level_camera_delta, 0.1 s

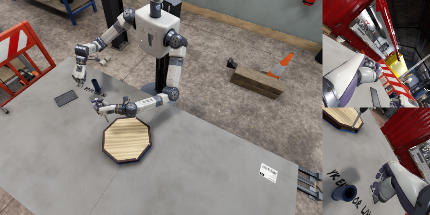R -507 908 773, -17 98 -2, -9 -3 -100, 3, tips 17 34 106, 18 60 108, 6 44 74, -10 40 65, -21 39 59. L -357 799 548, -81 -6 59, 58 15 80, 0, tips 36 -63 102, 20 -35 72, 6 -34 71, -9 -29 67, -21 -28 66. Base. Camera 1048, 4 84 54, 100 -5 0

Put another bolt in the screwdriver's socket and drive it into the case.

R491507498498516489501t500500501i500499500m500501500r500500500l500500500 L500499500499500499500t499498499i502492484m500489485r499487489l498488479 B500500500
